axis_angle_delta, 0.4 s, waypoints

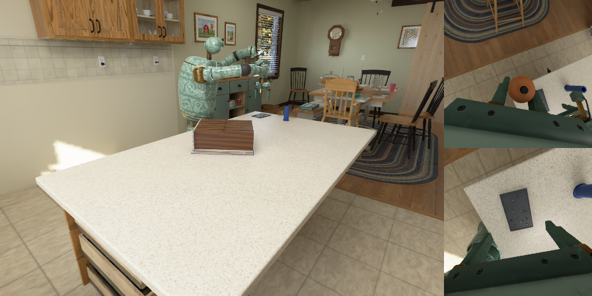R 539 60 914, 0 -1 -100, 80 -60 0, 110. L 525 271 1096, 46 21 -86, 43 -90 1, 35. Base. Camera 545 -2024 1240, -15 92 -35, 99 16 0

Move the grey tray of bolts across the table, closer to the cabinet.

right position: 0.3 0.5 -13.9; rotation: 0.95 -0.30 -0.08 0.5
left position: 0.0 0.0 0.1; rotation: 0.47 -0.88 0.03 0.1; gripper: 0.0
base: 0.0 0.0 0.0
